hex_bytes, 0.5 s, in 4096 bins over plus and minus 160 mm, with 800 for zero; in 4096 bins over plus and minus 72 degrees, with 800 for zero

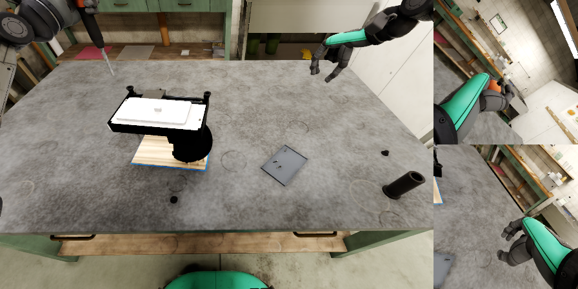R 313 279 506, -5 100 4, -51 -6 86, 30, tips 15 24 124, 24 70 125, 6 69 126, -10 40 66, -21 39 59. L -257 84 550, 86 -8 51, 51 8 -86, 0, tips 36 -63 103, 20 -36 70, 5 -35 70, -9 -32 64, -22 -32 60. Base. Camera 531, 0 77 64, 100 0 0

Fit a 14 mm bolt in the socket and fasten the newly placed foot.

8008008008008008006D57FD69E8037BE96D8097FC6A7609800800800800800800800800800800800800FFF8008008008008008008008008008008008007F48097F9800800800
